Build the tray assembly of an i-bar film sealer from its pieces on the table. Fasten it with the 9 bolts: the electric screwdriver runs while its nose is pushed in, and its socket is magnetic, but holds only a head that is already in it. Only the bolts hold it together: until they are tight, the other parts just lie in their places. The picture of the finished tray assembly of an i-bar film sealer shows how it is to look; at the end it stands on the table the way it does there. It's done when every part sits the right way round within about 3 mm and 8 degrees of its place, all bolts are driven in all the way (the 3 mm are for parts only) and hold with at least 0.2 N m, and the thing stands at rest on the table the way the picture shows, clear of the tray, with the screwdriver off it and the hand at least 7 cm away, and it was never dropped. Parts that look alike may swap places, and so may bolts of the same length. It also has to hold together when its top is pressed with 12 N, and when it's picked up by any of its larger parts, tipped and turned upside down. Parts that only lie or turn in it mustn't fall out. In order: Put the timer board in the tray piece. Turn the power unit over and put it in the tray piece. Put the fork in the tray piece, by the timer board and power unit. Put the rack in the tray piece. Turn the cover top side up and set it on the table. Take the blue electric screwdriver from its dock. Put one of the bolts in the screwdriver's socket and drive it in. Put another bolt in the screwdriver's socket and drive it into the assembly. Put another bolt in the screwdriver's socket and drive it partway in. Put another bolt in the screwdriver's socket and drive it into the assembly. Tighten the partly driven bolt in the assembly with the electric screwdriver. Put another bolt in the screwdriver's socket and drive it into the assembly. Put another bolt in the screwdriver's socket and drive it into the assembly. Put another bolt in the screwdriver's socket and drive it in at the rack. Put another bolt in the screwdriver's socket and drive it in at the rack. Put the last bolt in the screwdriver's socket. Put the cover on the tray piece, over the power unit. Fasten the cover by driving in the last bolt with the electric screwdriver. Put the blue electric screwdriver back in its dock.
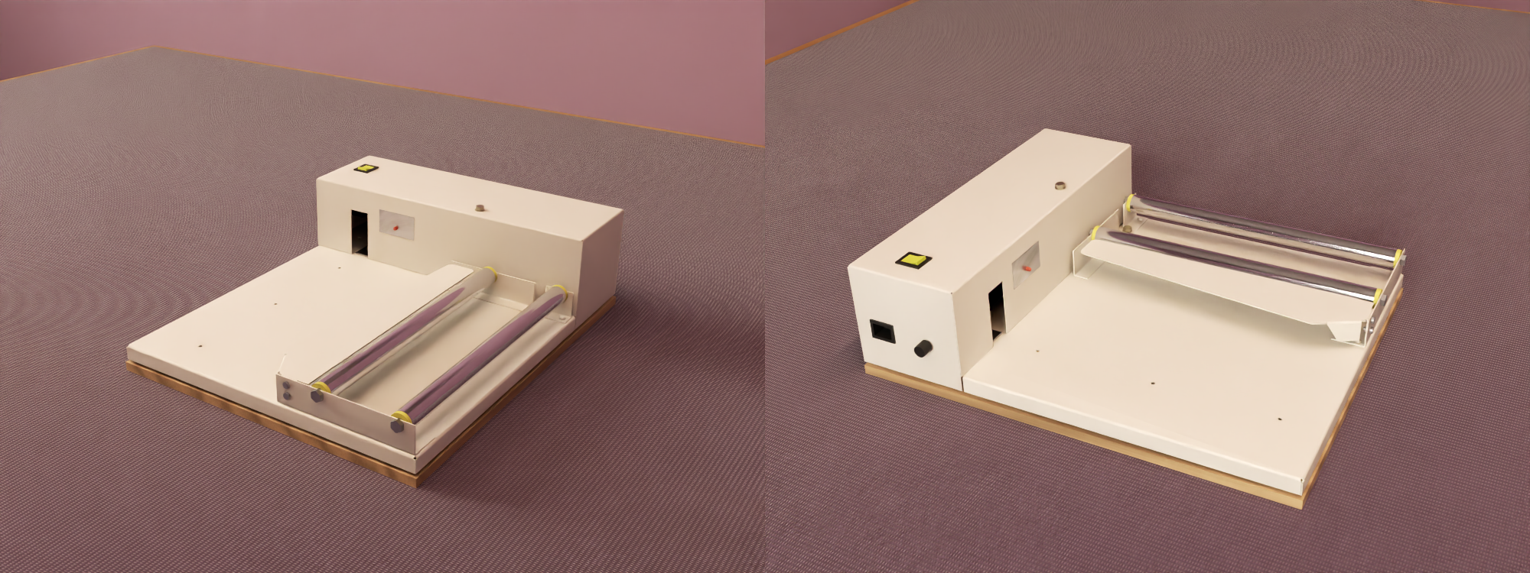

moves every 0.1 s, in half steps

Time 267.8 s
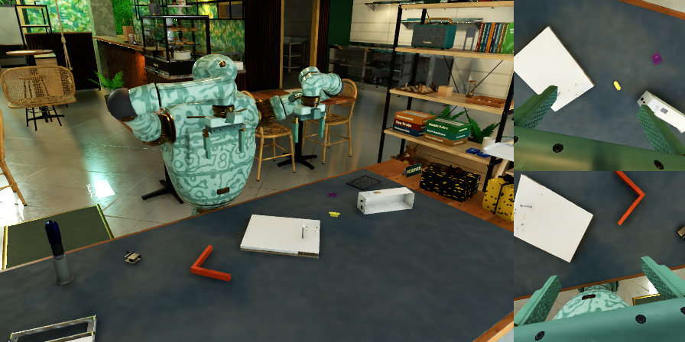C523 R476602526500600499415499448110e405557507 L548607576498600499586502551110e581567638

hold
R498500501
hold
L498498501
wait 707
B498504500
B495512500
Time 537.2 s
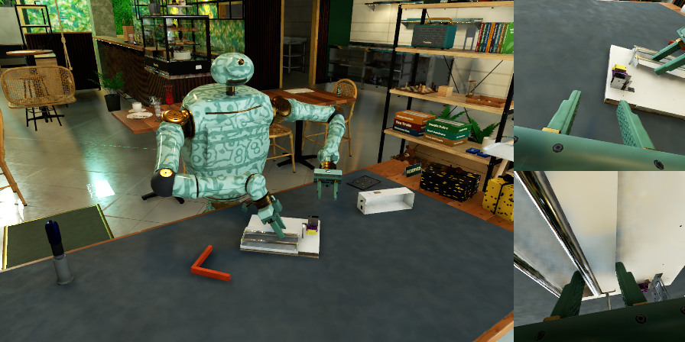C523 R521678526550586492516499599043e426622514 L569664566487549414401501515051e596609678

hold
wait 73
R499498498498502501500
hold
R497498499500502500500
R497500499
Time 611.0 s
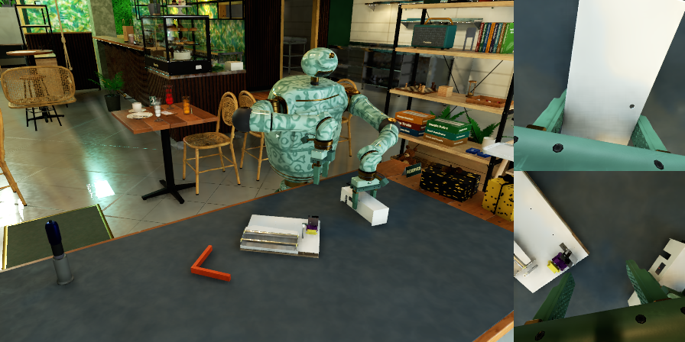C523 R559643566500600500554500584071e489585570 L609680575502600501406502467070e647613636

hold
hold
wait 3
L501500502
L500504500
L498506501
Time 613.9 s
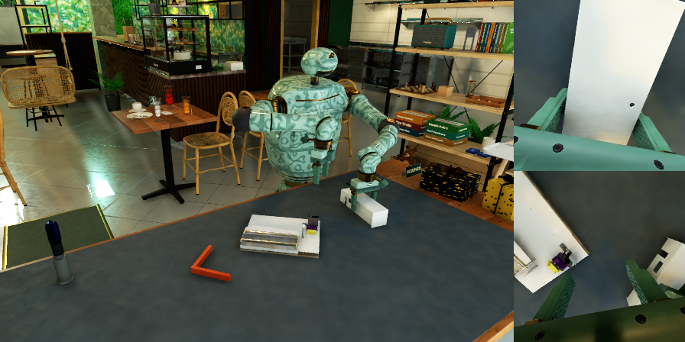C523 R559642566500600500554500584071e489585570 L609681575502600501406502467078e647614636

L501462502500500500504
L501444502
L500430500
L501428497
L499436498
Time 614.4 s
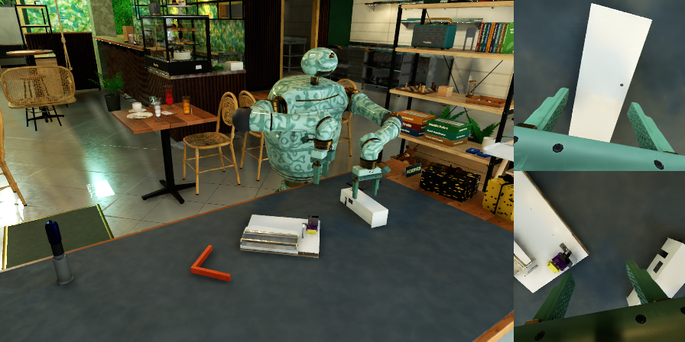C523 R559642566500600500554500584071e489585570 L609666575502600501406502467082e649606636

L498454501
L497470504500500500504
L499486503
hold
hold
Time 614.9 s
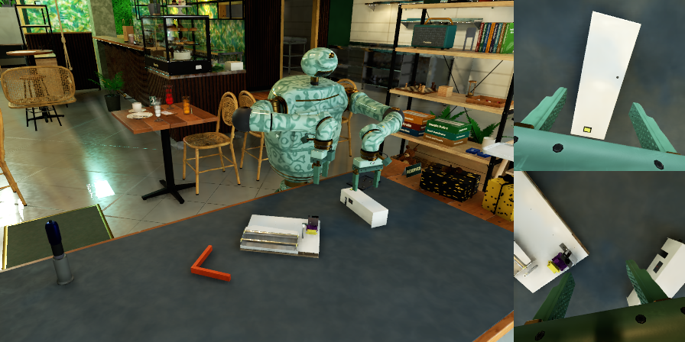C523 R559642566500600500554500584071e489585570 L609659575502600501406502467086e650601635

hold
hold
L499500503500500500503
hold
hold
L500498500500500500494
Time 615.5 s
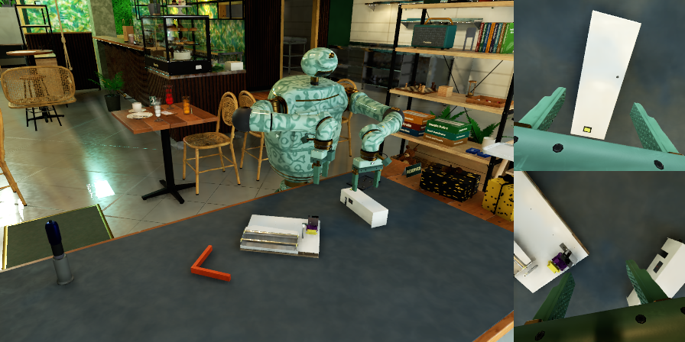C523 R559642566500600500554500584071e489585570 L609659575502600501406502467089e650602635

hold
hold
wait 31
B500499500
B500496500
B499492500
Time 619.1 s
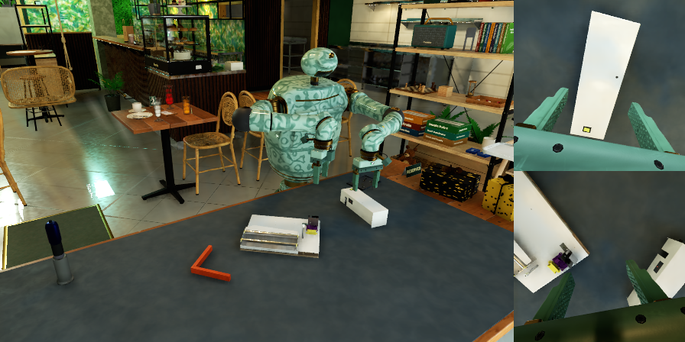C523 R559642566500600500554500584071e488585570 L608659575502600501406502467083e649601635

B499488500
B499484500
B498481500
B498477501
B498474501
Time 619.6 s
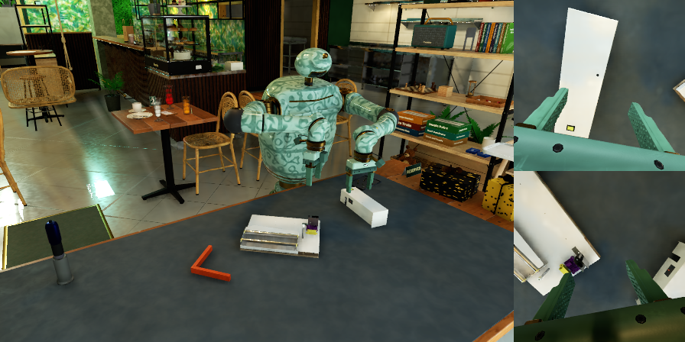C523 R551642562500600500554500584071e480585566 L600659571502600501406502467083e641601631

B498470500
B497467500
B497464500
B497461500
B497459501
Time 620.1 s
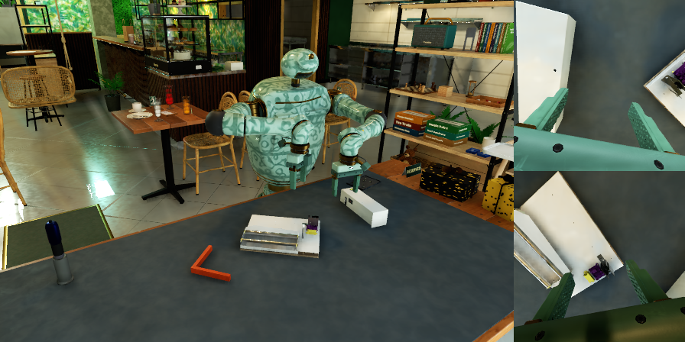C523 R536642554500600500554500584071e464585558 L586659564502600501406502467083e625601623

B496456501
B496453501
B496451500
B496448500
B496447501
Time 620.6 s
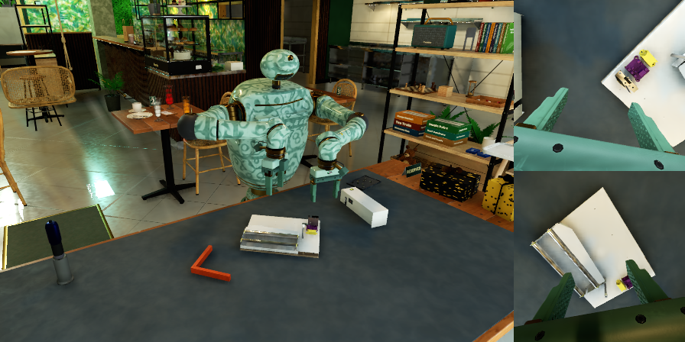C523 R514642543500600500554500584071e441585546 L564659552502600501406502467083e602601612

B496445501
B495443500
B495442500
B495440501
B495440501
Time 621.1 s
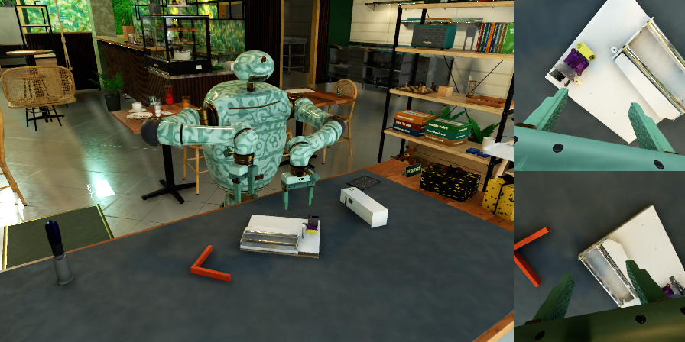C523 R484642528500600500554500584071e414585532 L534659537502600501406502467083e574601598

B495440501
B495439500
B495438500
B495438501
B495438501
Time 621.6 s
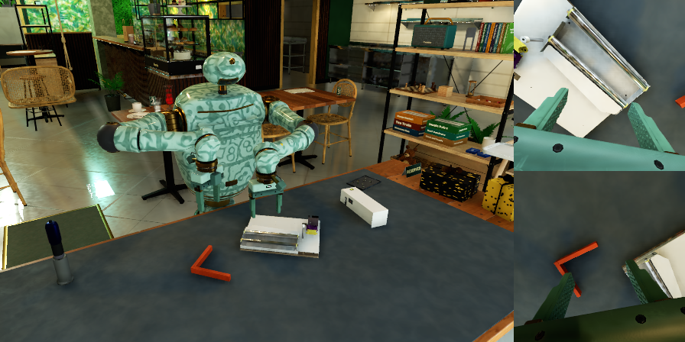C523 R456642513501600500554500584071e385585517 L505659523502600501406502466083e545601584

B495439501
B496441501
B496442500
B495442500
B495443501
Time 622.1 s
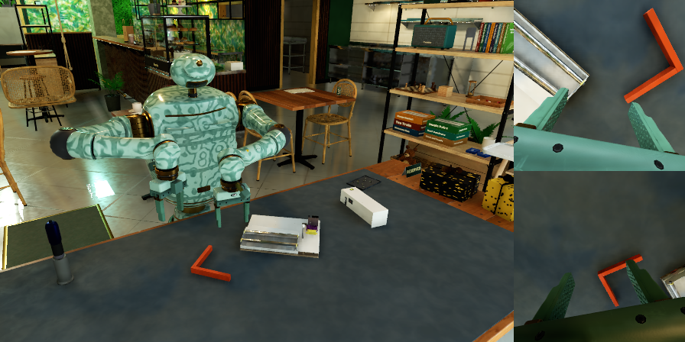C523 R428642499500600500554500584071e357585503 L477659508502600501406502466083e517601569

B496445501
B496447501
B496449500
B496451500
B496454500
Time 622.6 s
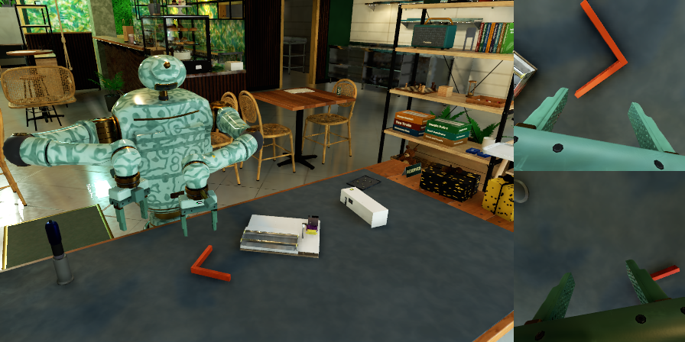C523 R403642486501600500553500585071e332585490 L452659495502600501406502466083e492601556

B496457501
B497459501
B497462500
B497465500
B497468501
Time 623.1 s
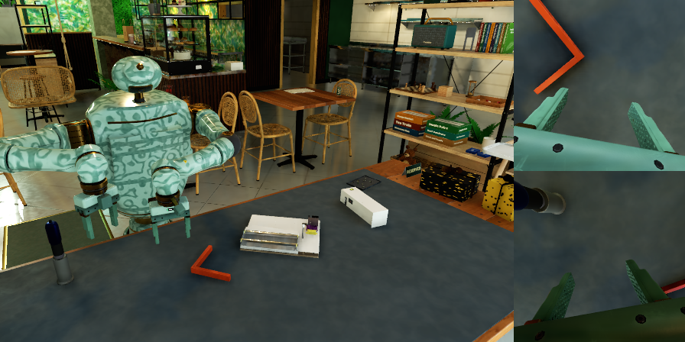C523 R384642476501600500553500585071e313585480 L433659486502600501406502466083e473601547

B498471500
B498474500
B498478500
B499482500
B499486500
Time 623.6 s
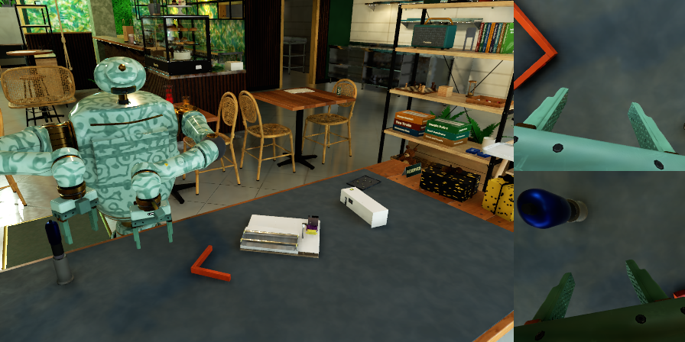C523 R372642470501600500553500585071e302585474 L422659480502600501406502466083e462601541

B499490500
B499493500
hold
hold
hold
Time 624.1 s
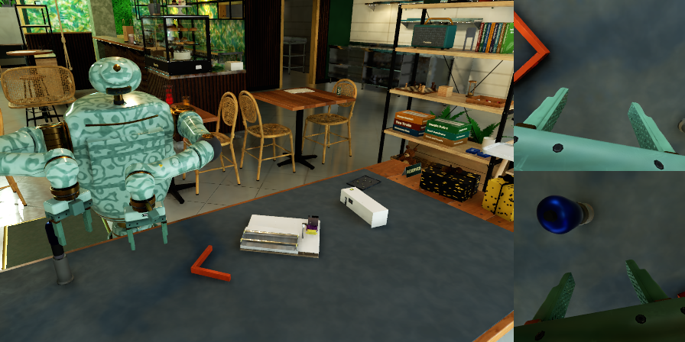C523 R369642469501600500553500585071e299585472 L419659478502600501406502466083e459601540

hold
hold
hold
hold
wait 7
R498494501500502500503
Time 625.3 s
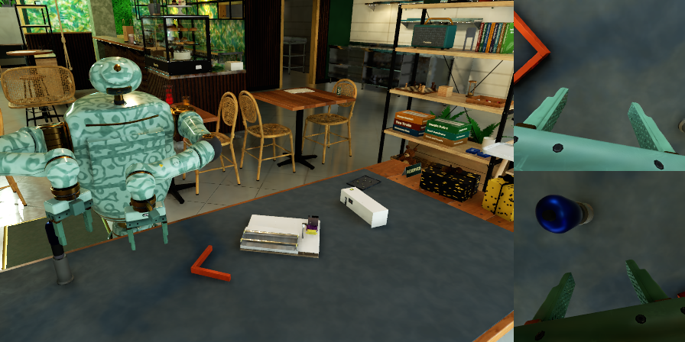C523 R370642469500600500553500585071e299585472 L419659479502600501406502466083e459601540

R496484502500504500500
R493466503500508500493
R489448505500516500500
R480440509500530500488
R469444515500544500500
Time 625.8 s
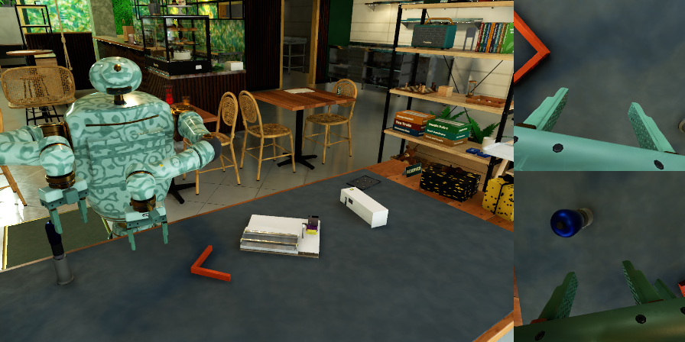C523 R367633470501600500564500577062e296579474 L419659479502600501406502466083e459601540

R460458519500560500500
R450474521500576500500
R448488525501582502500
R451496523501576502500
R462498518503560501500
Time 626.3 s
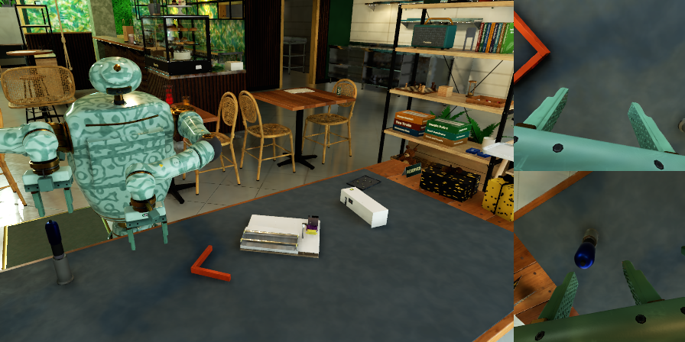C523 R356626476501600498597499523062e285576481 L419659479502600501406502466083e459601540

R475500512503542501500
R488500508501524502500
R495500504
hold
hold
hold
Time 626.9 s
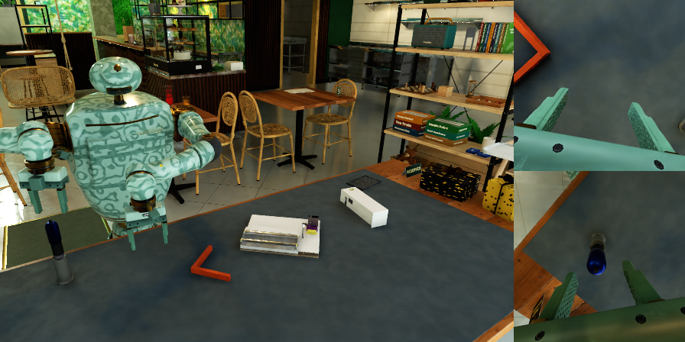C523 R353626478500600499600500502062e281576483 L419659479502600501406502466083e459601540

hold
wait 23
R500502500
R497506499500500500497e497496504
R496512495500500500507
R497520493499500498504
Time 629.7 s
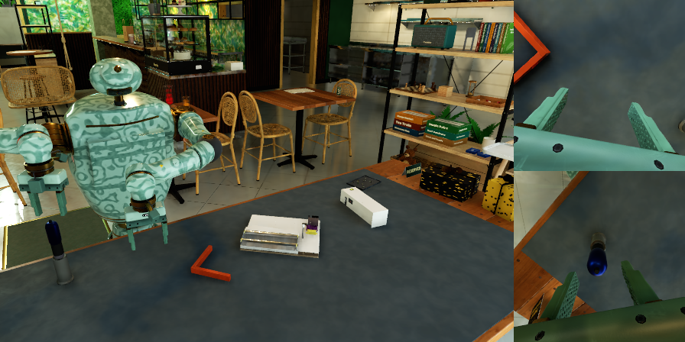C523 R352628477500600499600500502059e281576483 L419659478502600501406502466083e459602539

R496530491
R495538494
R496544497
R497550499500500500496
R498548501
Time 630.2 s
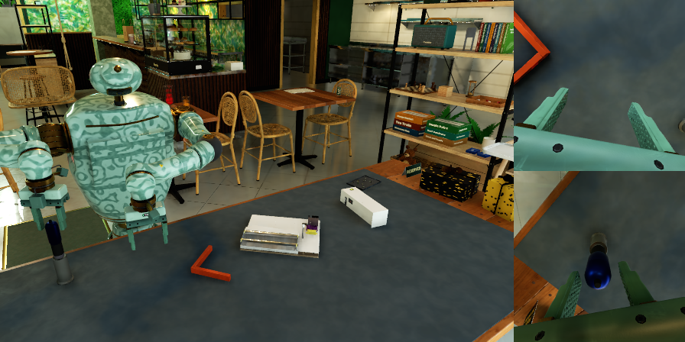C523 R351639476501600499600499502052e280581482 L419659479502600501406502466083e459602539

R498542501
R499534503
R499528503
R501518502
R500510500498500501503
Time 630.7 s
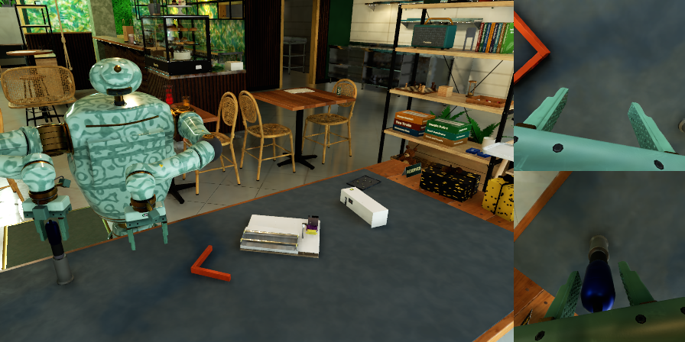C523 R351648476501600499600499502053e280585481 L419659479502600501406502466083e459602539

R500506500
R500502500500500500495
hold
hold
R499498503500500500460
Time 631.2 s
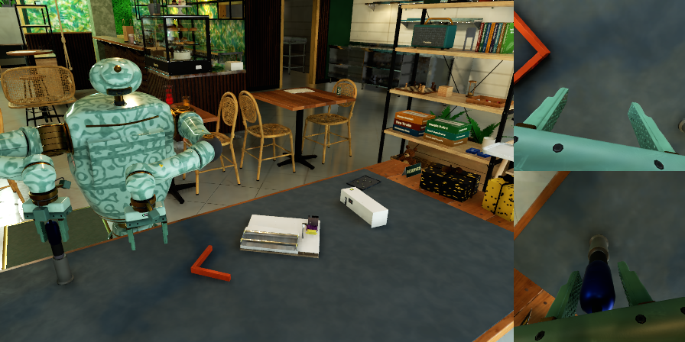C523 R351649476500600499600500502050e281585481 L419659479502600501406502466083e459602539

R499498503500500500460
R501498502500500500490
R501496502500500500490
R501494502499500498490
R501486502
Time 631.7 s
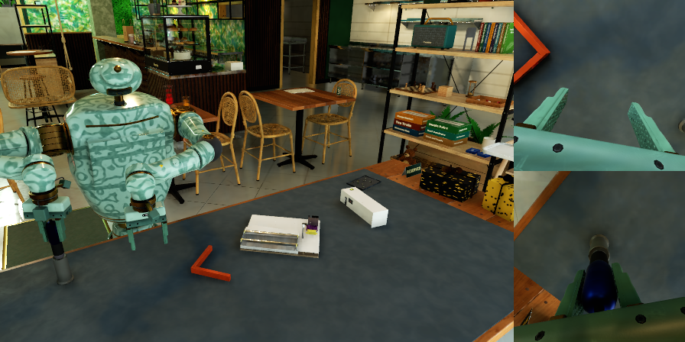C523 R351648476500600499600500503035e281585481 L419659478502600501406502466083e459602539

R503478501
R503466501
R501456502
R500446500
R497440499
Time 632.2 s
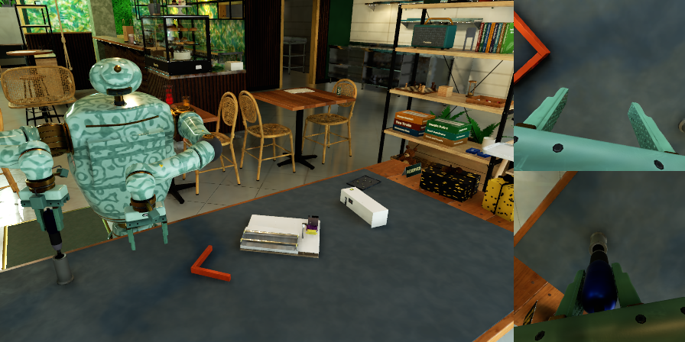C523 R351638476501600499600499503035e280582482 L419659478502600501406502466083e459602539

R497434499e501468506
R500432500 Le498498501
R500438504e505470506
R501450502
R504458498
